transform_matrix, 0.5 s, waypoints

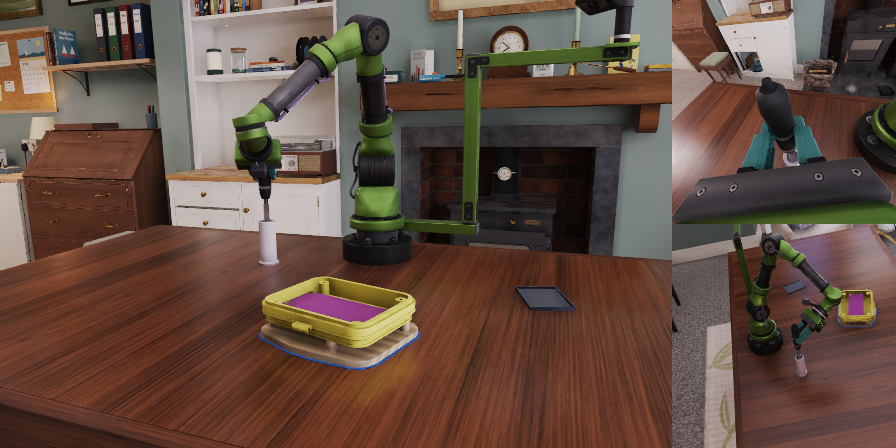R 139 -225 216, -80 -35 -49, -40 91 0, 30. Camera 1210 401 343, -90 -38 -20, -38 92 -2
matrix: -0.451 -0.404 -0.796 0.139 -0.204 0.915 -0.349 -0.225 0.869 0.005 -0.495 0.216; gripper: 0.030

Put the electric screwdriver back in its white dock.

matrix: -0.453 -0.405 -0.794 0.138 -0.205 0.914 -0.349 -0.225 0.867 0.005 -0.498 0.178; gripper: 0.000
